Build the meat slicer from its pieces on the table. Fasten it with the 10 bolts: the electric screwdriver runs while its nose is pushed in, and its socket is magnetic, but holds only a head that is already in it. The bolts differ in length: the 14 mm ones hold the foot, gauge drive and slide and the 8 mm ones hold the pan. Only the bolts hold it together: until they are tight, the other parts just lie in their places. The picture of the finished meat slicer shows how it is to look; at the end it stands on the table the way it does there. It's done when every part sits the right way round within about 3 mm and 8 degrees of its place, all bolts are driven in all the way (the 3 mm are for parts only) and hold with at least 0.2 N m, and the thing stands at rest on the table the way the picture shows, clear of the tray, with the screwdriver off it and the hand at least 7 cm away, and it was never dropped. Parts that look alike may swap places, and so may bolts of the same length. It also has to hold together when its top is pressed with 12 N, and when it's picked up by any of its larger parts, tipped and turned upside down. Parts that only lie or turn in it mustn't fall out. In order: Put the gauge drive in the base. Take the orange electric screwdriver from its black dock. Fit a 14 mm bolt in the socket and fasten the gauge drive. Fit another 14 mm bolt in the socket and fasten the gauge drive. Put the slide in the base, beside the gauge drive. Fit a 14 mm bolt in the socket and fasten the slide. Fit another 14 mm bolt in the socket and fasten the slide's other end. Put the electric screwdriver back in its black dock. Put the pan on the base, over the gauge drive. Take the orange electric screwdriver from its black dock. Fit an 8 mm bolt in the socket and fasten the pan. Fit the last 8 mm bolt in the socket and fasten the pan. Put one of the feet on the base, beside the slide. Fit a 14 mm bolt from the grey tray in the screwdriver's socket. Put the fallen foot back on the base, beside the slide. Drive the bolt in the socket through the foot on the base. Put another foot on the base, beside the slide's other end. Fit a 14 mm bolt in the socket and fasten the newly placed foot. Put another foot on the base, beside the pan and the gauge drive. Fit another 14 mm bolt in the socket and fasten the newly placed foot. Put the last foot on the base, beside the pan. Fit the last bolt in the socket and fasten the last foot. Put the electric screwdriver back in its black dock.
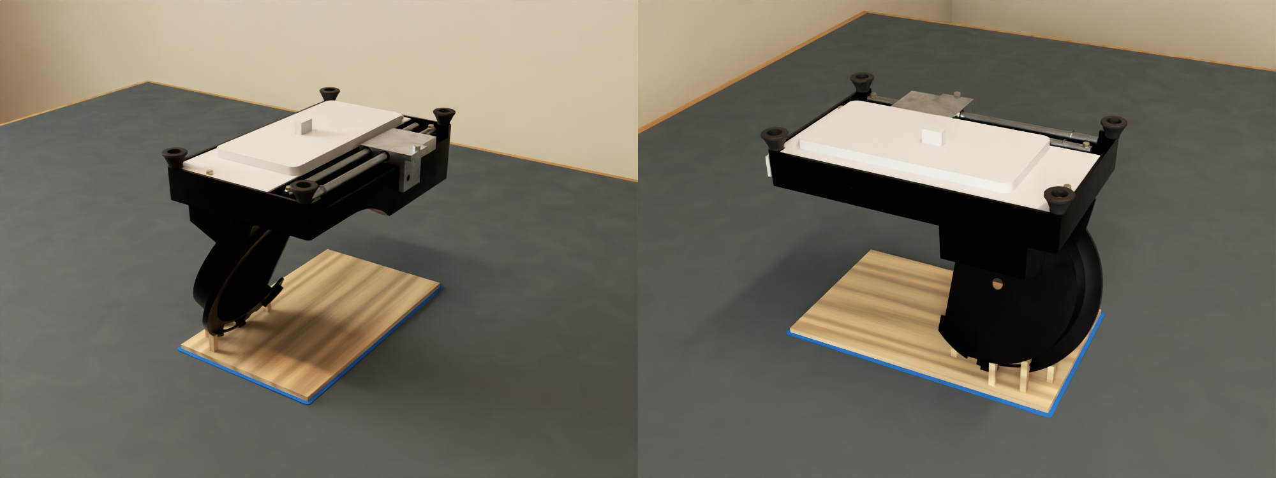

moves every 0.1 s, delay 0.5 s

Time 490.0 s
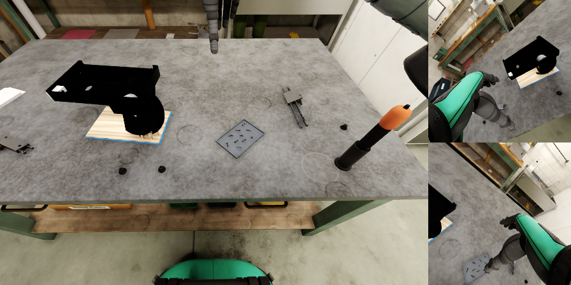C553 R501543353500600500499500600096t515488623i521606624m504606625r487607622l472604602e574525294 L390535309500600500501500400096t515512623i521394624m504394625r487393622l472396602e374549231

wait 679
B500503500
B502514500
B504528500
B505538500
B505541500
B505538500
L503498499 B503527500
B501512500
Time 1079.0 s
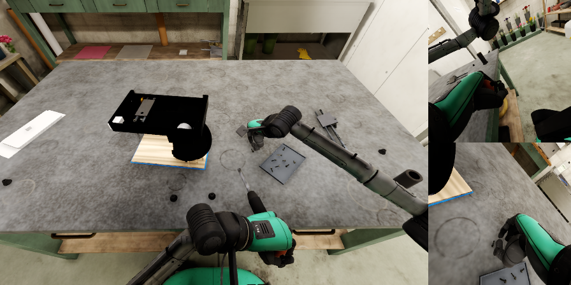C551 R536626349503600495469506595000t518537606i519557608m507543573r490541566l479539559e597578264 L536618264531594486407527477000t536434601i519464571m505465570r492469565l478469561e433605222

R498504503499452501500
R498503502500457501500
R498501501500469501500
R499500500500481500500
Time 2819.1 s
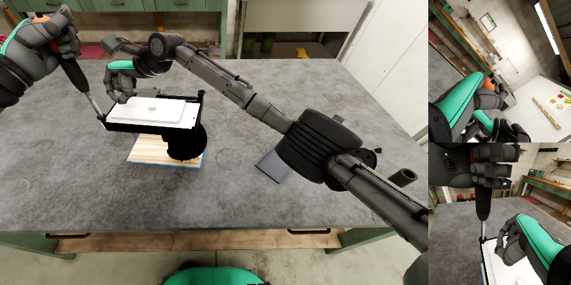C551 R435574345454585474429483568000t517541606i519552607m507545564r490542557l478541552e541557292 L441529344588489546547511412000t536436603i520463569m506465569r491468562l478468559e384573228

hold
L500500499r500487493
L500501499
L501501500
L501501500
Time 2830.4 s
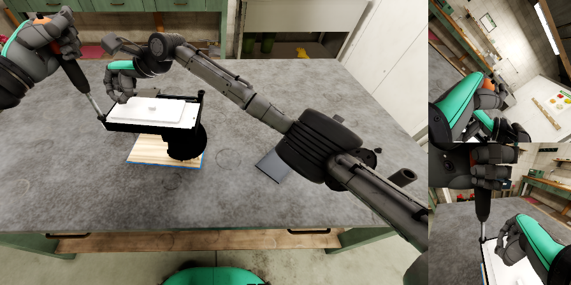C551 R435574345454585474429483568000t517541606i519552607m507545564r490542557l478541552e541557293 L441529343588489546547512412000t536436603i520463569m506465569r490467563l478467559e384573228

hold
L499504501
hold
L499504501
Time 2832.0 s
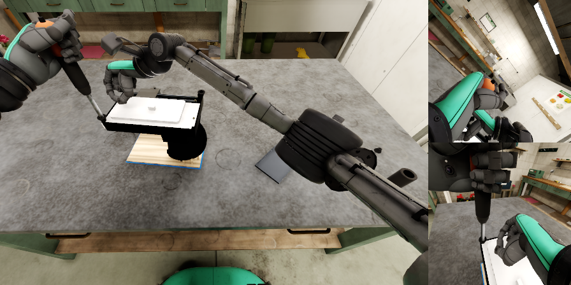C551 R435574345454585474429483568000t517541606i519552607m507545564r490542557l478541552e541557293 L441530343588490546547512412000t536436603i520463569m506465569r491468562l478468559e383573227

hold
hold
hold
L499505500
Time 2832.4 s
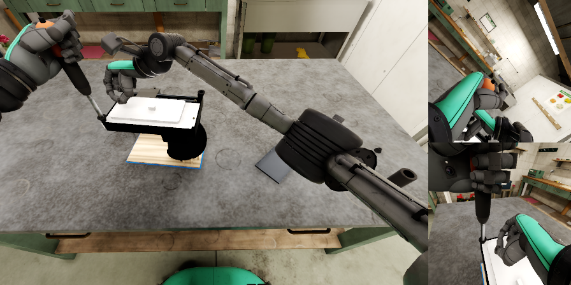C551 R435574345454585474429483568000t517541606i519552607m507545564r490542557l478541552e541557293 L441531343588490546547512412000t536436603i520463569m505465569r491468562l478468559e383573227

Lm500491492
hold
hold
hold
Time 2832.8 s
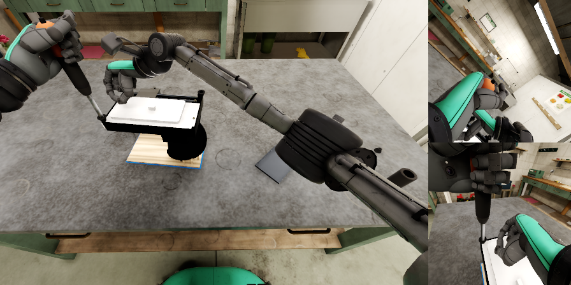C551 R435574345454585474429483568000t517541606i519552607m507545564r490542557l478541552e541557293 L441531343588490546547512412000t536436603i520463569m505465569r491468562l478468559e384573227

hold
hold
Lr500487493
L499505501
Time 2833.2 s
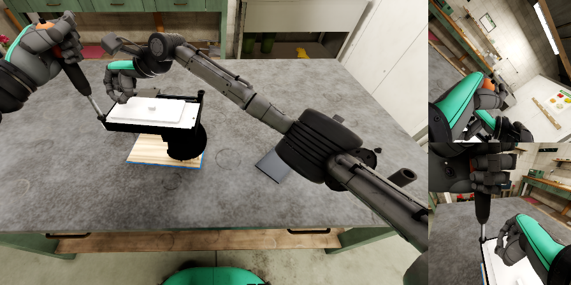C551 R435574345454585474429483568000t517541606i519552607m507545564r490542557l478541552e541557293 L441531343588490546547512412000t536436603i520463569m505465569r491468562l478468559e383573227

hold
hold
L499504501
hold
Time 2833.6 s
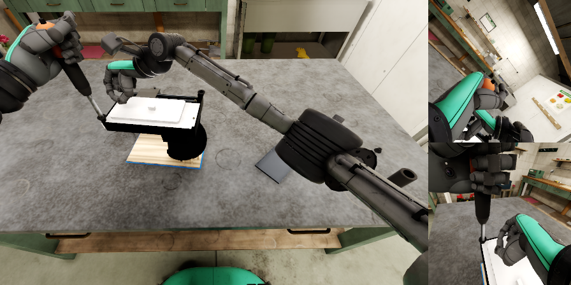C551 R435574345454585474429483568000t517541606i519552607m507545564r490542557l478541552e541557293 L441531343588490546547512412000t536436603i520463569m505465569r491468562l478468559e383573227

L499504501
hold
hold
L499505501
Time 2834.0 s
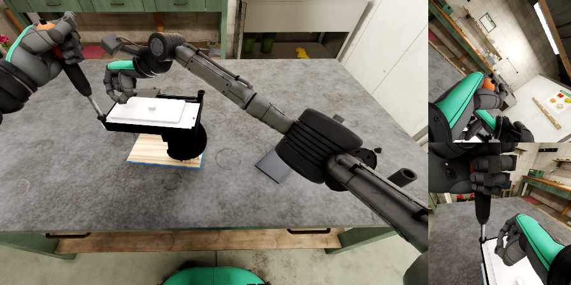C551 R435574345454585474429483568000t517541606i519552607m507545564r490542557l478541552e541557293 L441531343588490546547512412000t536436603i520463569m505465569r491468562l478468559e383573227

hold
hold
hold
Lr499487494
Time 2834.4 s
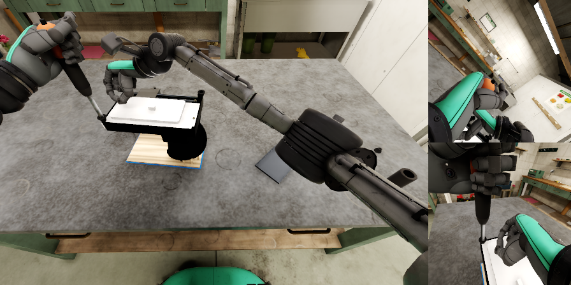C551 R435574345454585474429483568000t517541606i519552607m507545564r490542557l478541552e541557293 L441531343588490546547512412000t536436603i520463569m505465569r491468562l478468559e384573227

hold
hold
Lr500488492e543550510
hold
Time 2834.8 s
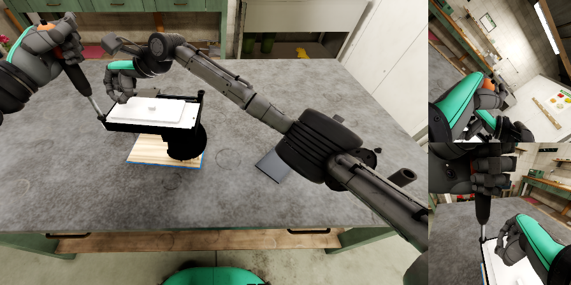C551 R435574345454585474429483568000t517541606i519552607m507545564r490542557l478541552e541557293 L441531343588490546547512412000t536436603i520463569m505465569r491468562l478468559e383573227

Ll501493490
Lr500488492
Lm500491491
hold
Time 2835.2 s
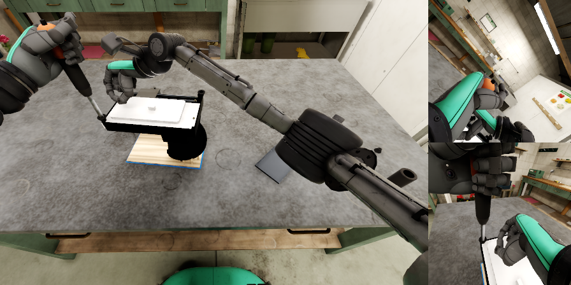C551 R435574345454585474429483568000t517541606i519552607m507545564r490542557l478541552e541557293 L441532343588490546547512413000t536436603i520463569m505465569r491467564l478467559e384574227

L499505501i501491485
Lr500488492l500493491
hold
Lr500488491
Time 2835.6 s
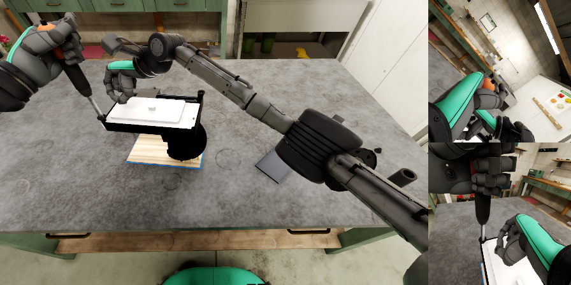C551 R435574345454585474429483568000t517541606i519552607m507545564r490542557l478541552e541557293 L441532343588490546547512413000t536436603i520463569m505465569r491467564l479467559e394586230

hold
hold
L499504501
hold
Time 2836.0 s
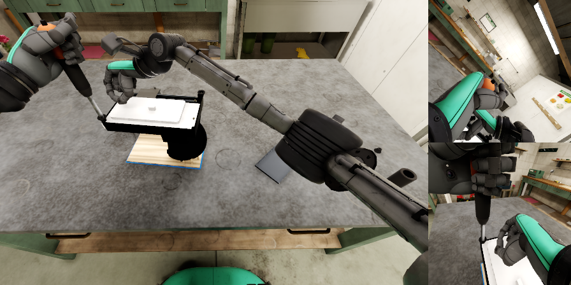C551 R435574345454585474429483568000t517541606i519552607m507545564r490542557l478541552e541557293 L441532343588490546547512413000t536436603i520463569m506465569r491467563l479467559e394586230

hold
L499505500m499491492
hold
L499505501
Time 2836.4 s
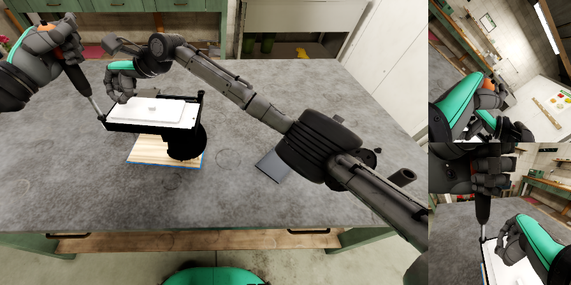C551 R435574345454585474429483568000t517541606i519552607m507545564r490542557l478541552e541557293 L441532343588490546547512413000t536436603i520463569m506465568r491467563l479468559e394586230

hold
hold
hold
hold
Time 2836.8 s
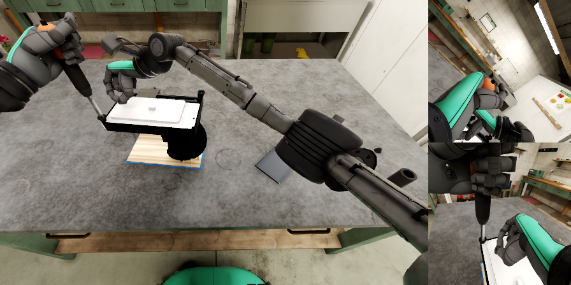C551 R435574345454585474429483568000t517541606i519552607m507545564r490542557l478541552e541557293 L441532343588490546547512413000t536436603i520464569m505465568r491467563l479468559e394586230

Ll499493491e512510501
hold
hold
Ll500493491
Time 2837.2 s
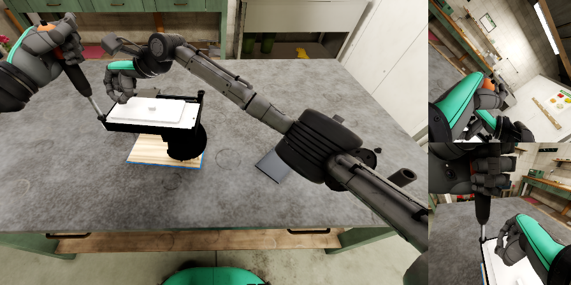C551 R435574345454585474429483568000t517541606i519552607m507545564r490542557l478541552e541557293 L441532343588490546547512413000t536436603i520463569m505465569r491467563l479468559e394586230

Lm500491492
Lr499488491
hold
L499503501
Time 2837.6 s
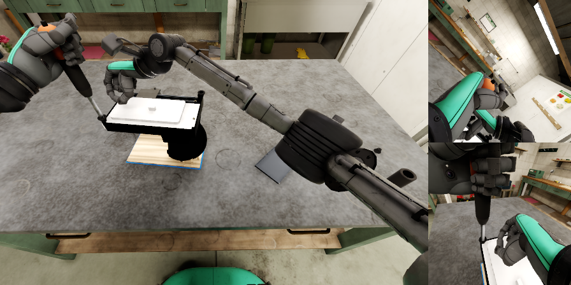C551 R435574345454585474429483568000t517541606i519552607m507545564r490542557l478541552e541557293 L441532343588490546547512413000t536436603i520464569m505465568r491467563l478468559e397588231

L499501501
L499497501
L499492500l501493491
L500486500r500488493
L500477499
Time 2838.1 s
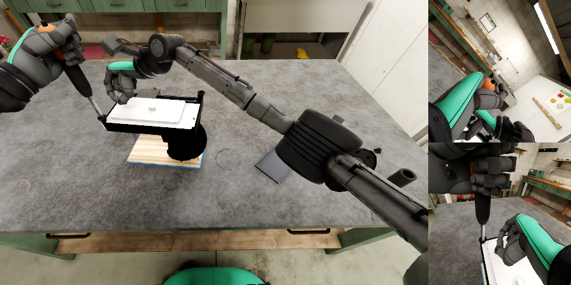C551 R435574345454585474429483568000t517541606i519552607m507545564r490542557l478541552e541557293 L441532343588490546547512413000t536436603i520464569m506465569r491468562l478468559e397588231

L500478498l500493491
L500484499
L500492500
hold
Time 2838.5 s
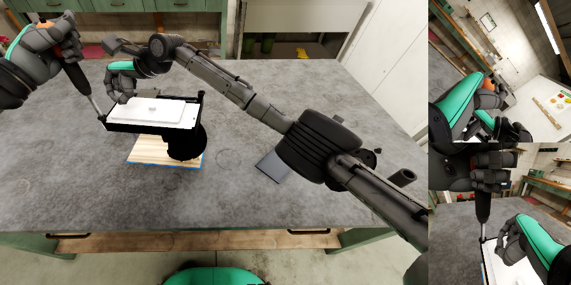C551 R435574345454585474429483568000t517541606i519552607m507545564r490542557l478541552e541557292 L441531343588490546547511412000t536436603i520464569m505465569r490468562l478468559e397588232

hold
Li502491486
hold
Lr500487493
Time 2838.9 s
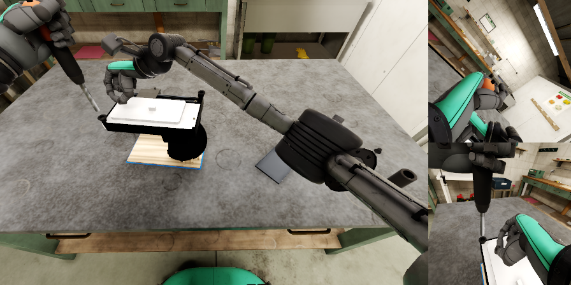C551 R435574345454585474429483568000t517541606i519552607m507545564r490542557l478541552e541557293 L441523343588489546547511412000t536436603i520464569m505465569r491468562l478468559e396586236

hold
hold
Li501491486
Ll500493492
hold
hold
Lr500487493
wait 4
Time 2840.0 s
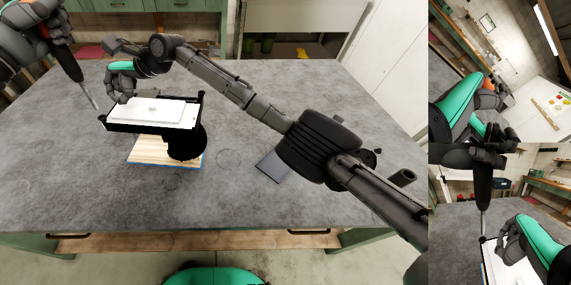C551 R435575345454585474429483568000t517541606i519552607m507545564r490542557l478541552e541557292 L441522343588489546547511412000t536436603i520463569m505465569r491467563l478467559e396586236

hold
hold
Lr500487494
hold
hold
hold
Lr500488492l501493491
hold
hold
Ll500493491
hold
hold
Lr500488492
hold
hold
hold
hold
hold
hold
hold
Lr500488491
hold
hold
hold
hold
hold
hold
Lr500488493
hold
hold
hold
hold
hold
Lr500487493
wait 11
Lr500487494
hold
hold
hold
Lr500488492
hold
hold
Ll499493491
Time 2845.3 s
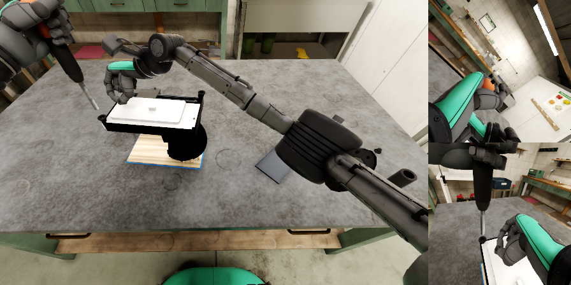C551 R435575345454585474429483568000t517541606i519552607m507545564r490542557l478541552e541557292 L441522343588489546547511412000t536436603i520463569m505465569r491467563l478468559e396586236

hold
hold
Ll500493492
hold
Lr500488492
hold
Ll501493491
hold
hold
hold
Ll500493491
Lr500488491
hold
hold
hold
hold
hold
Lr500488493
hold
hold
hold
hold
hold
hold
hold
Lr500487493
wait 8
Lr500487494l500493492
hold
hold
hold
Lr500488492
hold
hold
hold
hold
R503499499500501500500e507498503
R510498499500502499500e516495505 Lr500488492
R521497498501503498500 Ll500493491
R534495495501503496500e536499503
R543496493501504495500
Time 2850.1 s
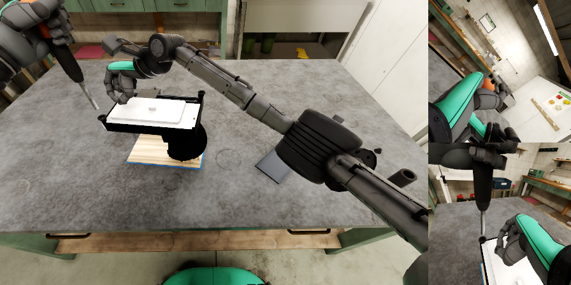C551 R435575345454585474429483568000t517541606i519552607m507545564r490542557l478541552e541557292 L441522343588489546547511412000t536436603i520463569m505465569r491467563l478467559e396586236

R548495493501505494500
R550495494501506494500
R551493495501506494500 Lr500488491
R551493496501506494500
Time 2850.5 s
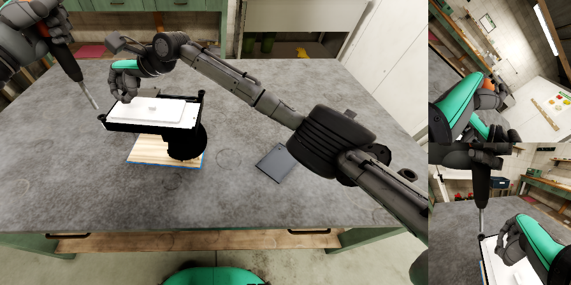C551 R442574344455586476431484571000t517541606i519552607m507545564r490542557l478541552e552556294 L441522343588489546547511412000t536436603i520463569m505465569r491467563l478467559e396586236

R550494496501505494500
R550495495501505493500 Li502491487
R549495494500506493500 Lm501491492
R549494494500506494500
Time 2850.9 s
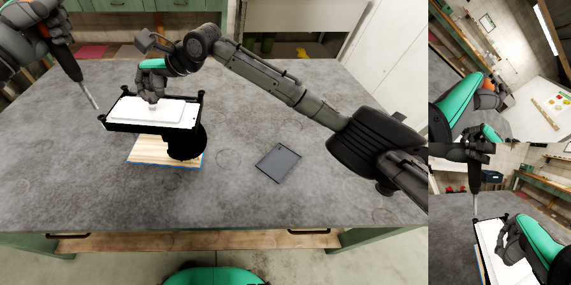C551 R460572342460590481436487575000t517541606i519552607m507545564r490542557l478541552e566556293 L441522343588489546547511412000t536436603i520463569m505465569r491467563l478468559e396586236

R550494494501505494500 Ll501493491
R551493495501505493500 Lm500491492r500488493
R551493495501506493500
R551493495501506494500 Li501491486
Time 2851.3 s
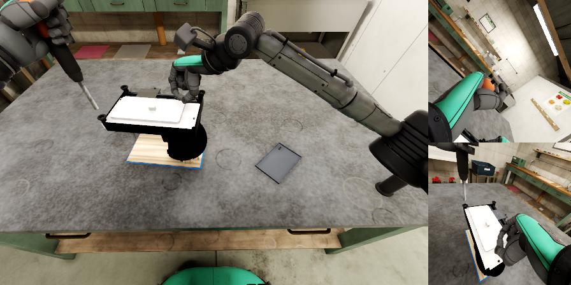C551 R481570340467593486442491581000t517541606i519552607m507545564r490542557l478541552e583555289 L441522343588489546547511412000t536436603i520463569m505465569r491468562l478468559e396586236

R551494495501506494500 Lm499491492
R550493495501506494500 Ll500493491
R549493494501505493500e525485474
R549494495500505493500
